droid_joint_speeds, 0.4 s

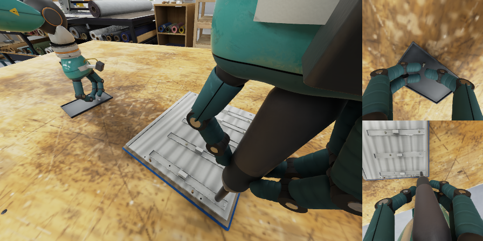R joints 104 35 -89 129 -89 76 43, 254 -24 163, -2 -6 -100, -32 -95 6, 21, tips 0 -18 143, 12 21 145, -12 18 146. L joints 46 65 -46 78 -106 78 -148, 473 433 14, 0 0 -100, -97 -23 0, 6, tips 0 12 129, 12 -11 130, -12 -11 130. Torso joints 480. Base. Head 15 45. Camera 187 21 277, 68 18 -71, 26 -97 0

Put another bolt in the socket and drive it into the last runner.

[-0.01, -0.01, -0.01, -0.01, -0.01, 0.00, 0.00, 0.96, 0.000, 0.000, 0.000, 0.000, 0.000, 0.000, 0.000, 0.000, 0.000, 0.00, 0.00, 0.00, 0.00, 0.00, 0.00, 0.00, 0.96, 0.000, 0.000, 0.000, 0.000, 0.000, 0.000, 0.000, 0.000, 0.000, 0.000, 0.000, 0.000, 0.000, 0.00, 0.00]
